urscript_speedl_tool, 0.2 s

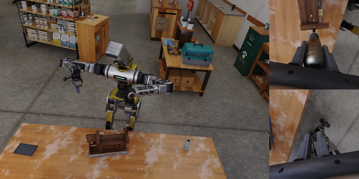R -398 993 1301, 0 100 0, -55 0 83, 14. L 28 979 1025, -1 100 0, 12 0 99, 34. Base. Camera 1346, 4 58 81, 100 -8 0

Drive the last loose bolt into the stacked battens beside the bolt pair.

speedl(in_tool([0.000, 0.000, 0.000, 0.00, 0.00, 0.00]), a=5) # right
rq_move(223) # right
speedl(in_tool([0.000, 0.000, 0.000, 0.00, 0.00, 0.00]), a=5) # left
rq_move(199) # left
set_base([0.000, 0.000, 0.00])
